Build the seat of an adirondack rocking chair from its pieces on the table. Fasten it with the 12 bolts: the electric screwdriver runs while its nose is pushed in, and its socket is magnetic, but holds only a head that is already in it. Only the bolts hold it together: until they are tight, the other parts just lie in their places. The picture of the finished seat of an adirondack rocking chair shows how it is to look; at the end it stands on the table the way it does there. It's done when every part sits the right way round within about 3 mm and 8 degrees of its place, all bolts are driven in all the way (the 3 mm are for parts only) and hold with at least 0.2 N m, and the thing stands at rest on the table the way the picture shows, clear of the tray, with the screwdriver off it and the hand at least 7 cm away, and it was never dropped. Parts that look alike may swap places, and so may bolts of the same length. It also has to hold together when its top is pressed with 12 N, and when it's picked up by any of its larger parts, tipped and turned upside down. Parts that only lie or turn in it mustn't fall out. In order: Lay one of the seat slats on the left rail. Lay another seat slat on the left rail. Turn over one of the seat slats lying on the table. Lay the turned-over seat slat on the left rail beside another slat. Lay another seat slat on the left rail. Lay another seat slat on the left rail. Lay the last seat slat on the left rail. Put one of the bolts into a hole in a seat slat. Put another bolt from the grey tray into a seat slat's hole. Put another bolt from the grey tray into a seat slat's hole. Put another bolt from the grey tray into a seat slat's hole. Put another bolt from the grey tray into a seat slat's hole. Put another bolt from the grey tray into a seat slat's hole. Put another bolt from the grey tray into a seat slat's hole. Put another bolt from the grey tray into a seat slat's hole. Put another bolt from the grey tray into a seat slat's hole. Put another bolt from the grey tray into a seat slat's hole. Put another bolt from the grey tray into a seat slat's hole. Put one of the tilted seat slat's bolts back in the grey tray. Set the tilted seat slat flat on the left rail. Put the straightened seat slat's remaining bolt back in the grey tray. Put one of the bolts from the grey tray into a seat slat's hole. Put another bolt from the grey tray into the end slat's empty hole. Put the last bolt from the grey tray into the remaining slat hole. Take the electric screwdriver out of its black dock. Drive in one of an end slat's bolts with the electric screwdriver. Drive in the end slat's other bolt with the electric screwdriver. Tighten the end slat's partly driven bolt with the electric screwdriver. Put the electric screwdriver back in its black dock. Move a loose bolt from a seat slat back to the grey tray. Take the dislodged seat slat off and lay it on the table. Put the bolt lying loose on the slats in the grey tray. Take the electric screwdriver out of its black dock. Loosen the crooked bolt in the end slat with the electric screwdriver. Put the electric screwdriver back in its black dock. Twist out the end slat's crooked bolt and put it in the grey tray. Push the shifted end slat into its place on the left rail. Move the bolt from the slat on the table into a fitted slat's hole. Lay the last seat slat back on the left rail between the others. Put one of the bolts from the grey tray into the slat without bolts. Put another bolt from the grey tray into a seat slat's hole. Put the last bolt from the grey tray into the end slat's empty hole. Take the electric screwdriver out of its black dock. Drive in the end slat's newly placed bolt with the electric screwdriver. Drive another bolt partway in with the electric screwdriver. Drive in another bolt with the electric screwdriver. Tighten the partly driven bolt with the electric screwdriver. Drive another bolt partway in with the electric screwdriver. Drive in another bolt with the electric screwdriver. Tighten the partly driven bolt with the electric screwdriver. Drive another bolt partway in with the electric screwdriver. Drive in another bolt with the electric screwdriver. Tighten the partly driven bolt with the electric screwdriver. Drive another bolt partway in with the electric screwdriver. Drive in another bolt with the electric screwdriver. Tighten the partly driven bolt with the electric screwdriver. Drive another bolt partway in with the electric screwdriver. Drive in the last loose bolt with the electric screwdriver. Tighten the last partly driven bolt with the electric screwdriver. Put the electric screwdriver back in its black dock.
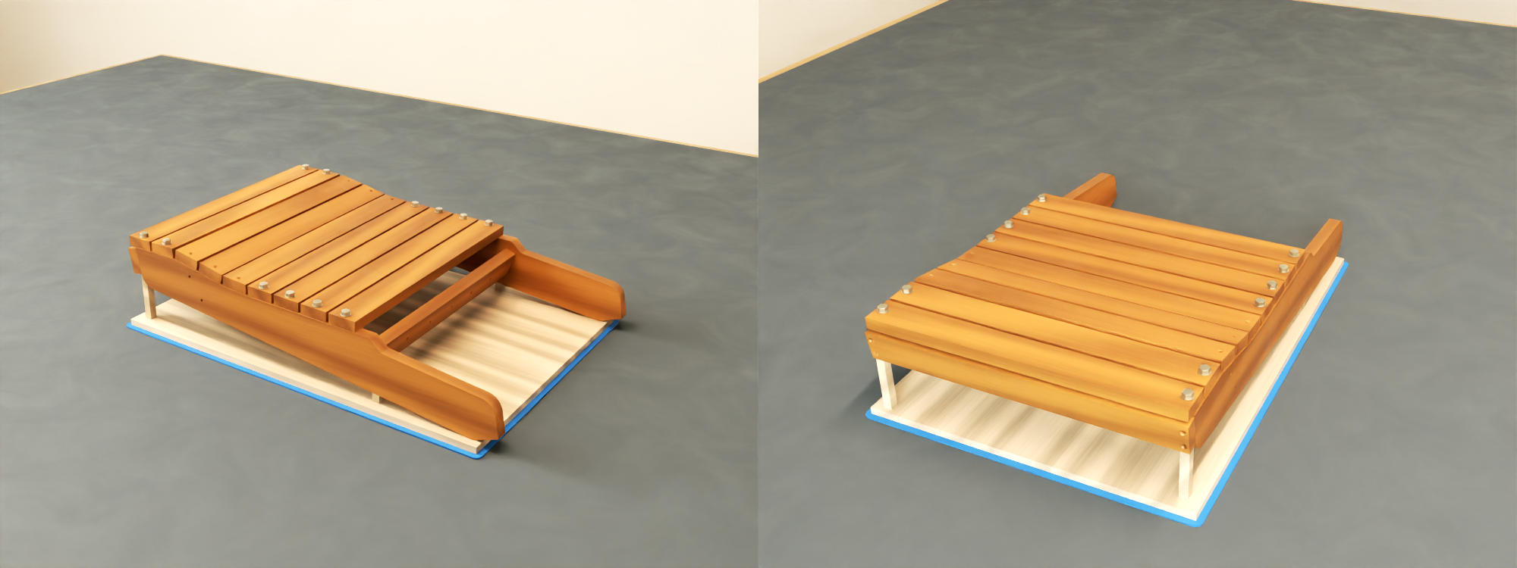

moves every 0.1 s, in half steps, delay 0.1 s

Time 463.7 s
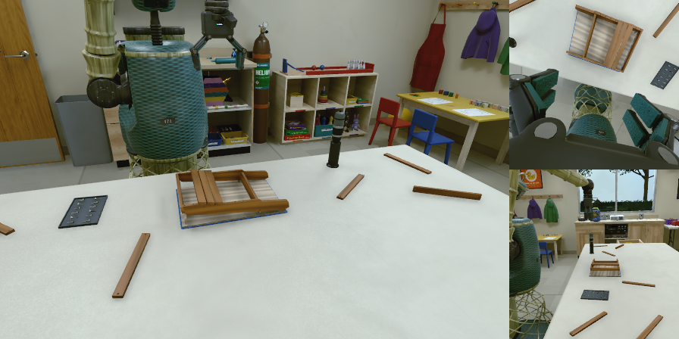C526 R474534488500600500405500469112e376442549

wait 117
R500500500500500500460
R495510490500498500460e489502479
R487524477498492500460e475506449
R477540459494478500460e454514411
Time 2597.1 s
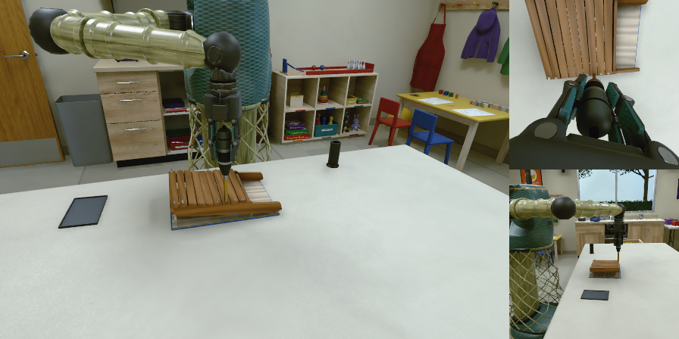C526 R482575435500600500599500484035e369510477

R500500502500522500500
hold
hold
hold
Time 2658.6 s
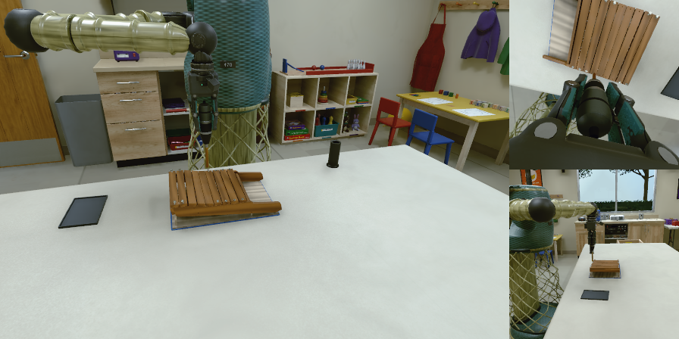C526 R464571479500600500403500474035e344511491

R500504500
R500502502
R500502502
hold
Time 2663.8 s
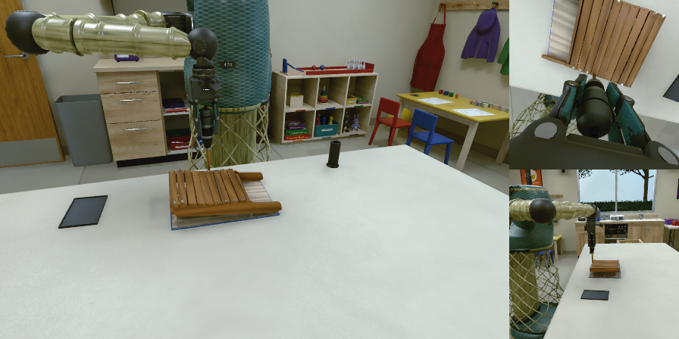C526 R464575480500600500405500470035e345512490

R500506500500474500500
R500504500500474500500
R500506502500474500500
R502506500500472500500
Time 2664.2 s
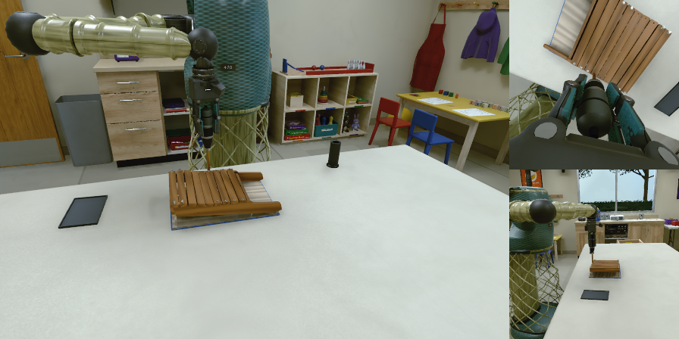C526 R464575480500600500412500452035e345513490

R502506500500472500500
R500504500500474500500
R500504502500474500500
R500504500500472500500e500510500
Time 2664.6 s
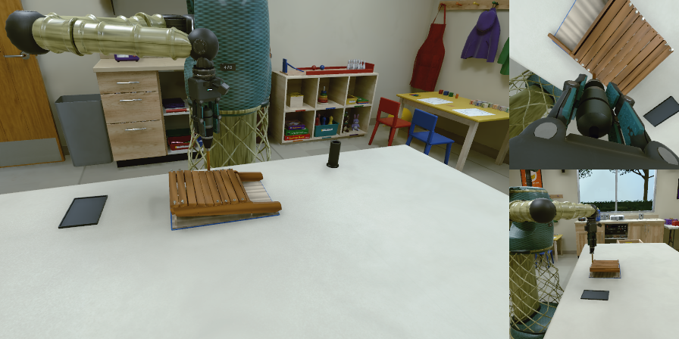C526 R464575480500600500423500436035e345512490

R500504500500472500500
R500506500500474500500
R500506502500474500500
R502504502500472500500
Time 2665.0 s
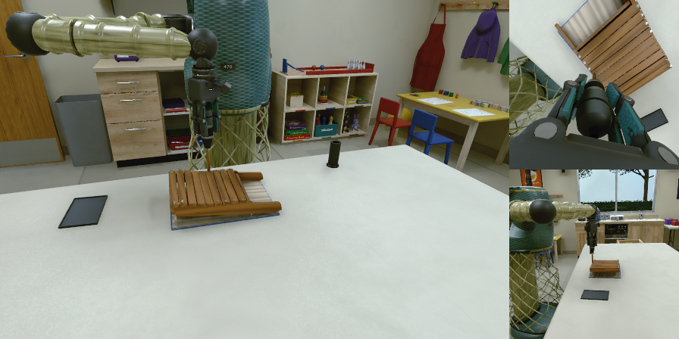C526 R464575480500600500438500422035e345513490

R502504500500474500500
hold
R500504500500496500500
hold
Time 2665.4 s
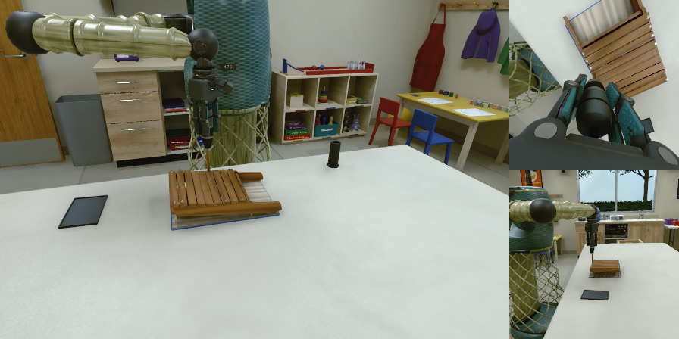C526 R465575480500600500451500413035e345512490

hold
hold
hold
hold
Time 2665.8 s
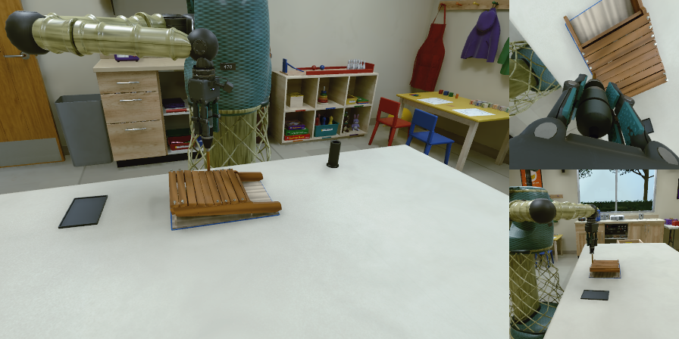C526 R464575480500600500452500412035e345512490

hold
hold
hold
hold
hold
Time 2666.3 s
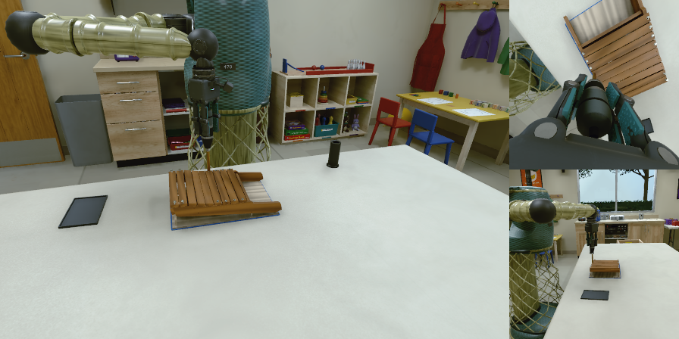C526 R464575480500600500452500412035e345512490

hold
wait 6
R500502500
R500500500
hold
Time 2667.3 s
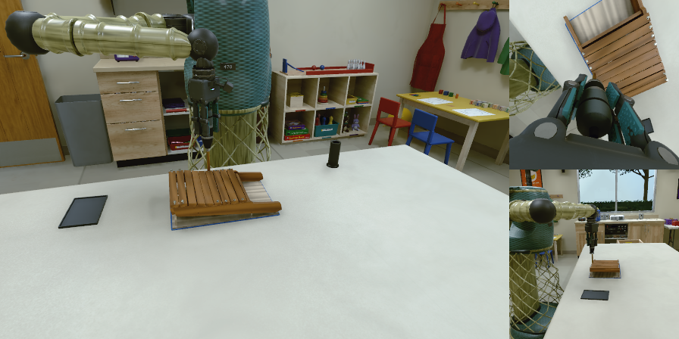C526 R464575480500600500452500412035e345512490

R502500500
R502500500500518500500
R500500500500542500500
R500500500500568500500e498504500
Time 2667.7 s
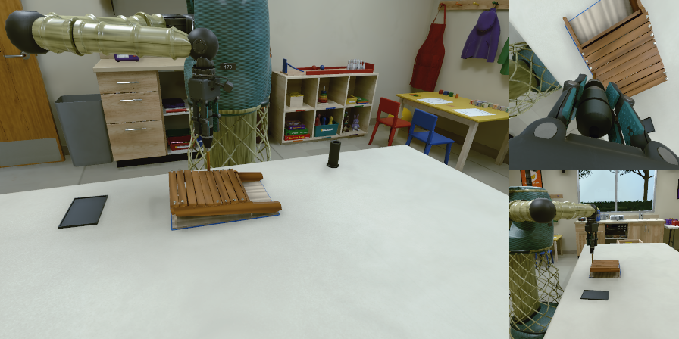C526 R465575480500600500447500415035e345512490

R500500500500590500500
R500500500500600500500
R500500500500602502500e502504500
R500500500500604502500
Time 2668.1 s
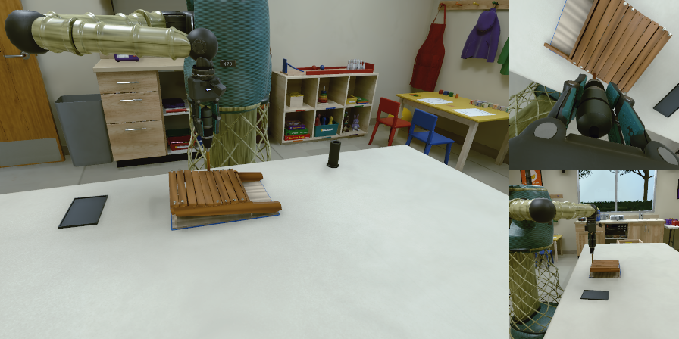C526 R464575479500600500412500453035e344511490

R500500500500604500500e502502500
R500498500500604500500
R500500502498604500500e500502500
R500500500500602500500
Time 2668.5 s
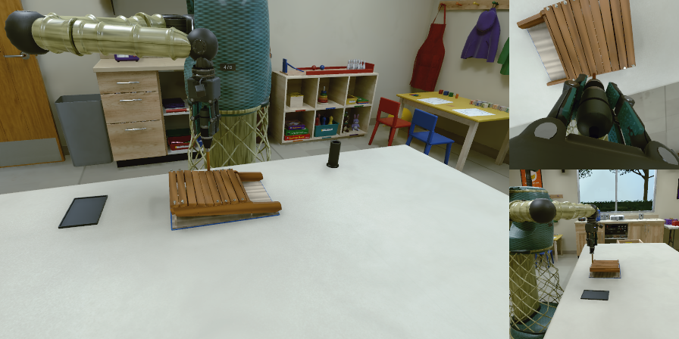C526 R464575479500600500407500537035e345512490

R500500500500604500500e500502500
R500500500500604500500
R500500502500602500500e500502500
R500500502500604500500
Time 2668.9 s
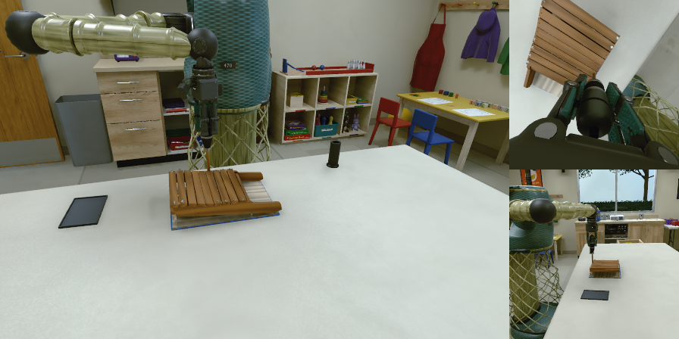C526 R464575479500600500460500592035e345512490

R500500502500604500500e500502500
R500500502500604500500
R500500502500604500500e498504502
R500500502500604500500
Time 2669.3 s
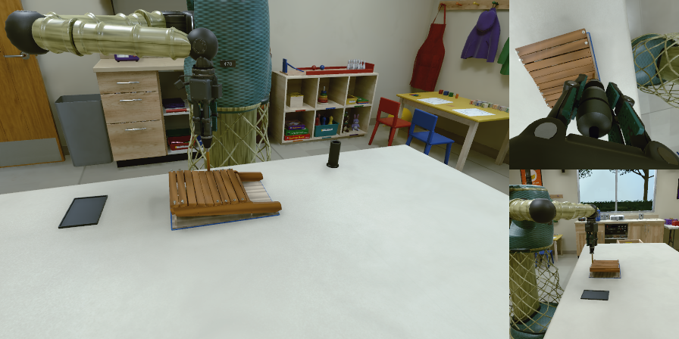C526 R464575480500600500536500593035e344512490

R500500502500604500500e500504500
R500498500500604500500
R502500502500604500500
R502500500500604500500e500504500
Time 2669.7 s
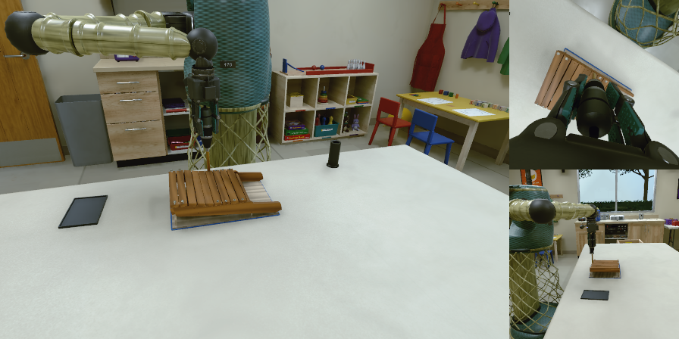C526 R464575480500600500591500542035e344512490

R502500500500604500500
R500500500500604500500e500504500
R502498502500602500500
R502500502500604500500
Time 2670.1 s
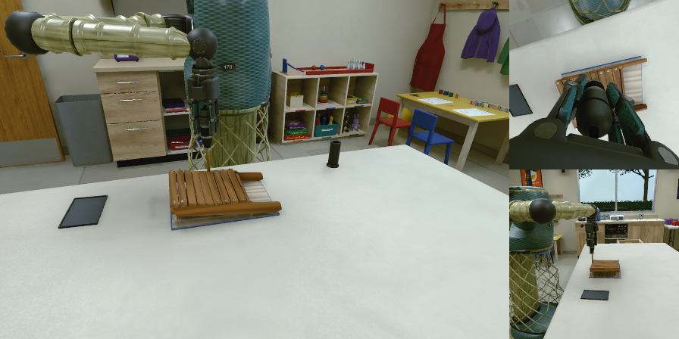C526 R464575480500600500594500466035e344512490

R502500500500590500500e500504500
R502500500500572500500
R500500500500544500500
R500500500500518500500
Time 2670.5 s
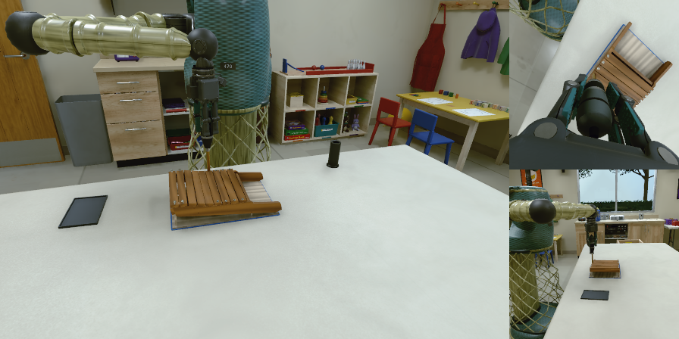C526 R464575480500600500557500418035e344512490

hold
hold
hold
hold
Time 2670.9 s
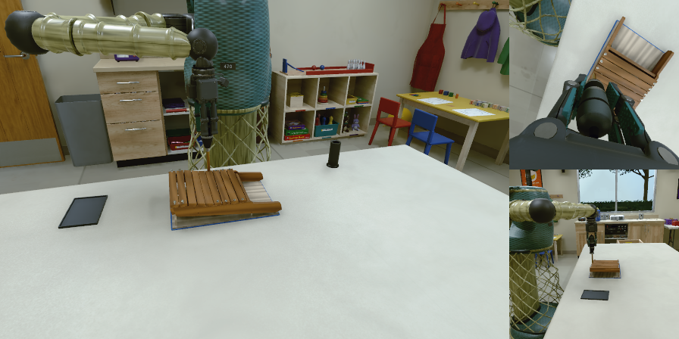C526 R464575480500600500546500411035e344512490

hold
hold
hold
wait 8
R500498500500496500500
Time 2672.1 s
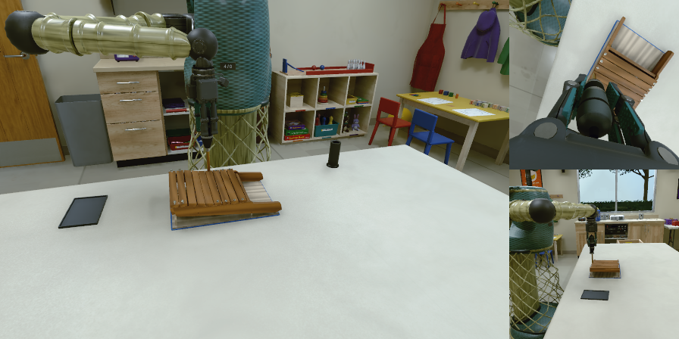C526 R464575480500600500546500411035e344512490

R500494500500494500500
R500490500
R502486502
hold
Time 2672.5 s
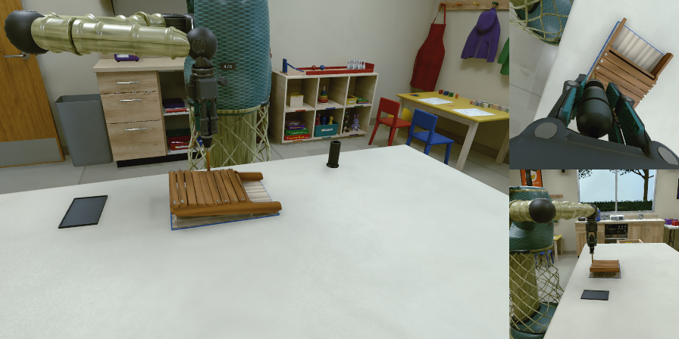C526 R464574480500600500548500412035e344512491

hold
hold
hold
hold
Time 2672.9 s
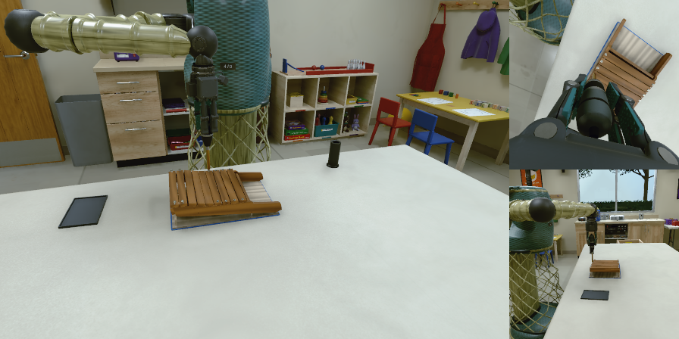C526 R464573480500600500548500412035e344511490

R500496500500494500500
R500498500500476500500
R500498500500452500500e500504500
R500496500500426500500
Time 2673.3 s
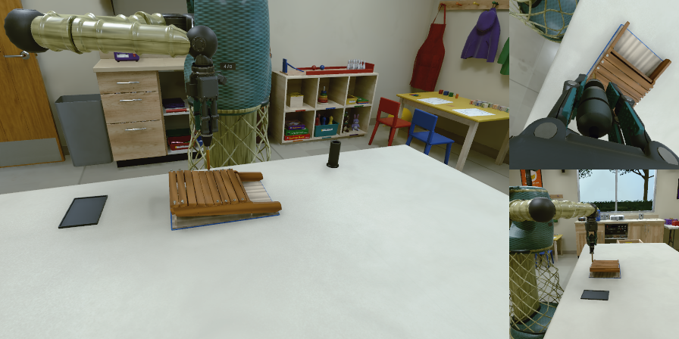C526 R464573480500600500559500419035e344511491

R500498500500406500500e500504500
R500498502500400500500
R500498502500398500500e500502500
R500496500500398500500
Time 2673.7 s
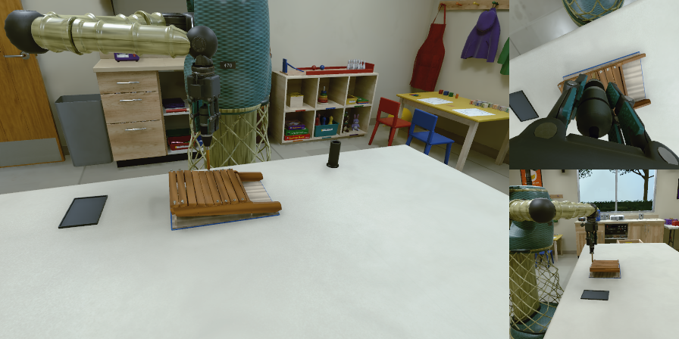C526 R464573480500600500594500466035e344512491

R500498500500400500500e500502500
R500496500500398500500
R500498500500398500500e500502500
R502498500500398500500
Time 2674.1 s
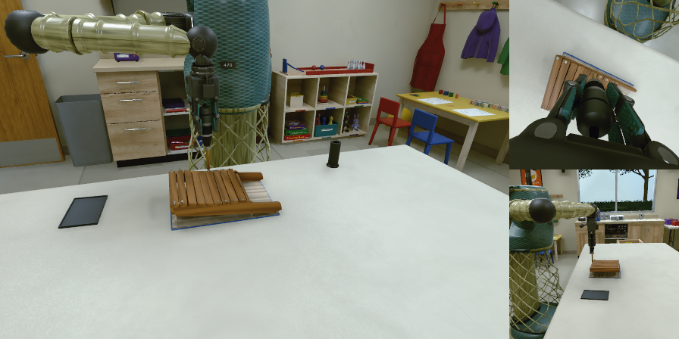C526 R464573480500600500587500549035e344512490

R502498500500398500500e500502500
R500496500500398500500
R500496500502398500500e500502500
R502496500500398500500
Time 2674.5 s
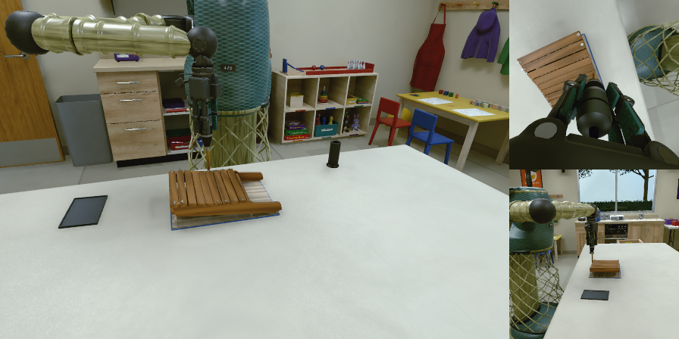C526 R464574480500600500538500592035e344512491

R502500500500396500500e502502498
R502498500500398500500
R502498500500398500500e500502500
R502500502500398500500
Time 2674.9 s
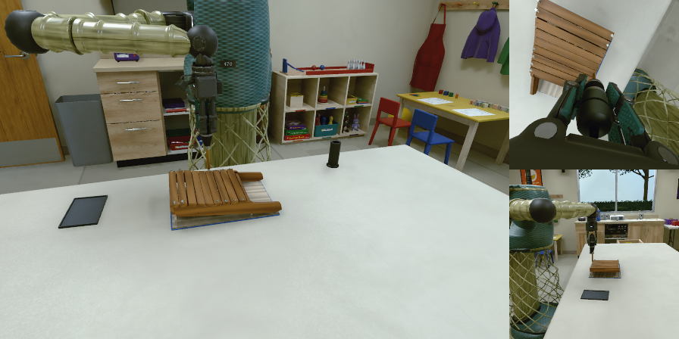C526 R464573479500600500463500593035e344512490

R500496500500396500500e500502500
R502494500500396500500
R502500504500398500500e502500500
R502500502500398500500
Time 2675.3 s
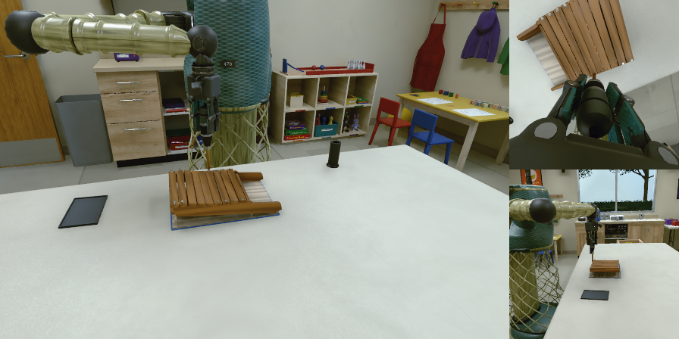C526 R464573479500600500409500541035e344512490

R500496500500398500500e500502500
R500494500500398500500
R502500502500398500500e502502500
R502500502500400500500
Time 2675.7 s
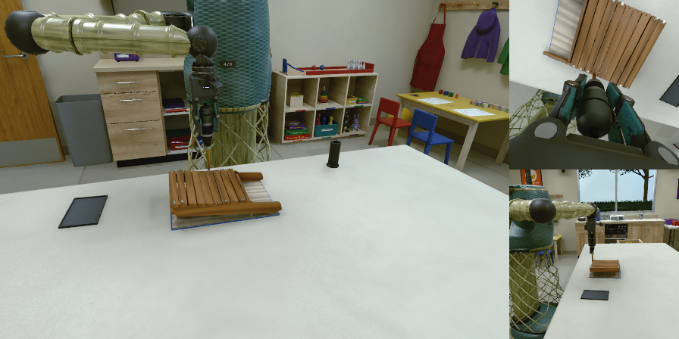C526 R464574480500600500409500458035e344512490

R500496500500416500500
R500494500500436500500e500500500
R502500504500464502500
R502502502
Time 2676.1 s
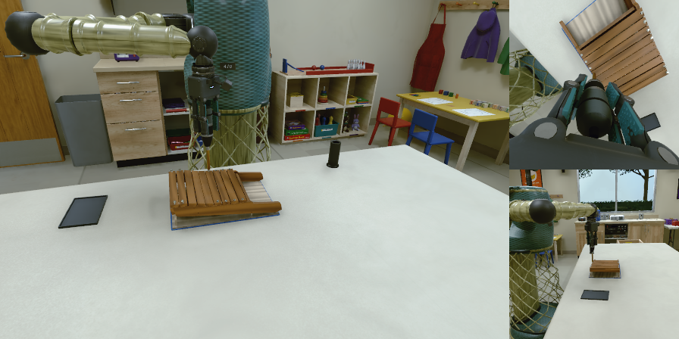C526 R464573480500600500443500418035e344512490

R500502500500498500500
R500500500
R498500502
hold
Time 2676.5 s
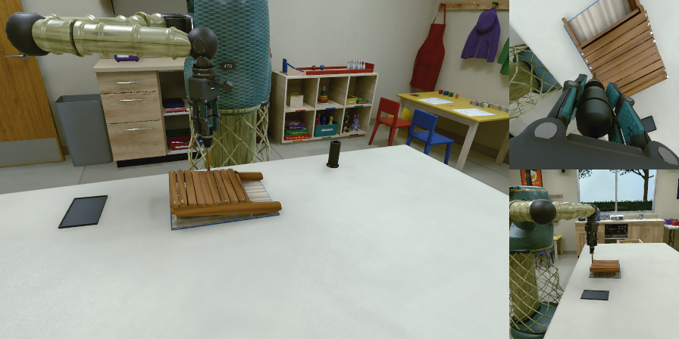C526 R464574480500600500448500415035e345513490

R498498500
hold
R500496498
R504496498
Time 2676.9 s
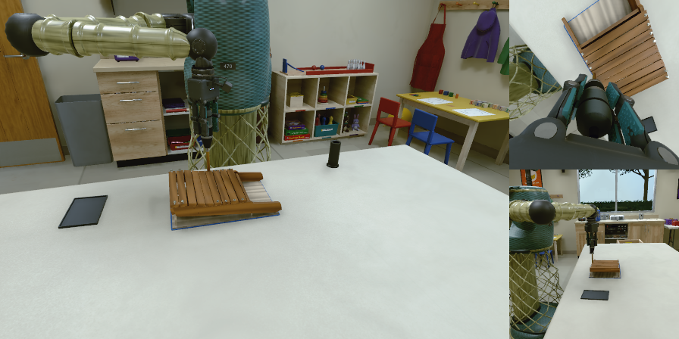C526 R464575480501600500448500415035e344513491

R504496500
R504496502
R502496504
R502496506
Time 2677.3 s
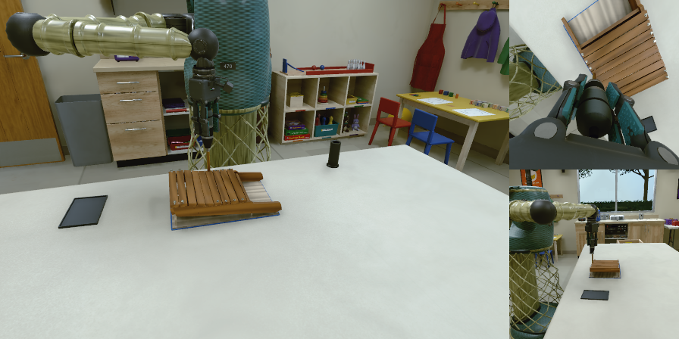C526 R465575479500600500448500415035e345513490

R500496504
R498498502
R498498500
R498498498
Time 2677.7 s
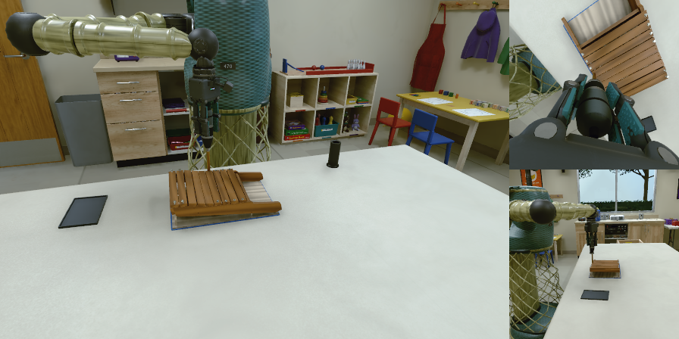C526 R464575480500600499448500415035e345513490

R500498498
R502498500
hold
R502500502500502500500
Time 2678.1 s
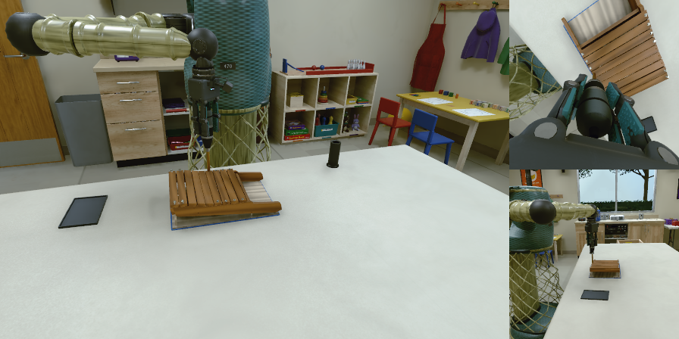C526 R464575480500600500448500415035e344513490

R500500502500520500500
R500500500500544500500
R500500500500570500500e500506500
R500500500500590500500
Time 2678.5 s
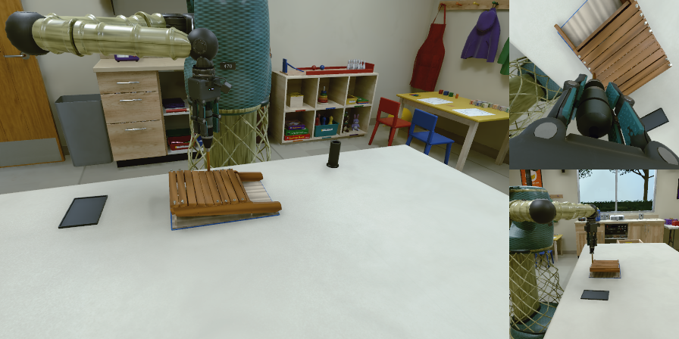C526 R464575480500600500435500424035e345512490

R500500500500600500500e502504500
R500500500500602500500
R500500500500604502500e502502498
R500500500500602500500
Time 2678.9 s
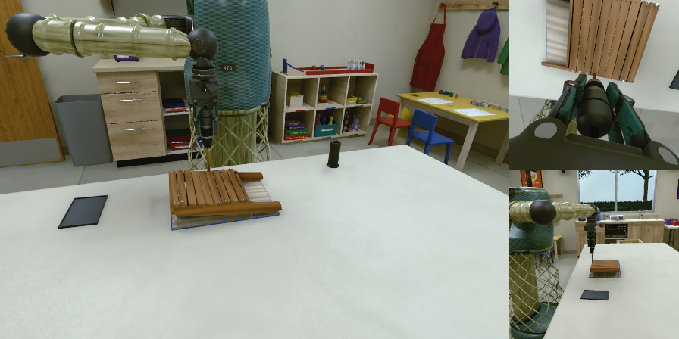C526 R464575480500600500400500495035e344513490

R500500500500602500500e500502500
R500500500500604500500
R500500500500604500500e502502500
R500500500500602500500
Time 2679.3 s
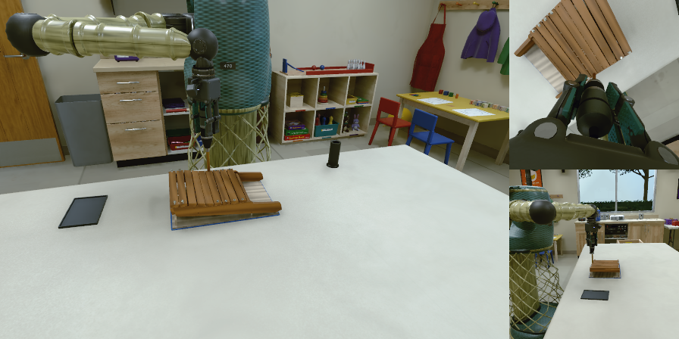C526 R464575479500600500425500566035e344513490

R500498500500602500500e500504500
R500498502500602500500
R500500502500602500500e500500500
R500500502500604500500
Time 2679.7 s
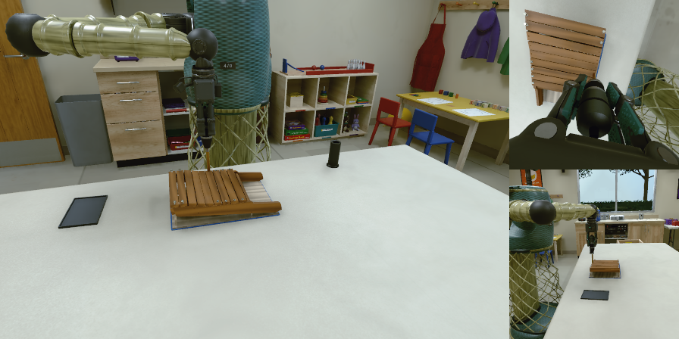C526 R464575479500600500482500598035e344513490

R500500502500602500500e500504500
R500500502500602500500
R500500502500604500500e500504500
R500500502500604500500
